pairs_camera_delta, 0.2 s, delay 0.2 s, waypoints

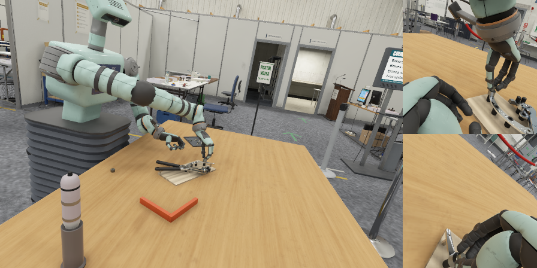R 18 100 1015, -14 94 30, 61 32 -73, 5, tips 12 30 104, 20 48 105, 5 47 104. L -103 74 1033, 40 76 -52, -83 6 -55, 5, tips 15 -27 90, 15 -52 91, 5 -37 62. Base. Camera 449, 14 -94 -30

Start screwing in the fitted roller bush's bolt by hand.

R: position x=+0 y=+0 z=+0 grip=+6 thumb thumb_x=+0 thumb_y=-3 thumb_z=+0 index index_x=+0 index_y=+4 index_z=+0 middle middle_x=+0 middle_y=+3 middle_z=+0 | L: position x=+0 y=+0 z=+0 rotation rx=+0.3 ry=-0.1 rz=+0.5 grip=-1 thumb thumb_x=+0 thumb_y=+0 thumb_z=+0 index index_x=+0 index_y=+0 index_z=+0 middle middle_x=+0 middle_y=+0 middle_z=+0 | base forward=+0 left=+1 turn_left=+0.0
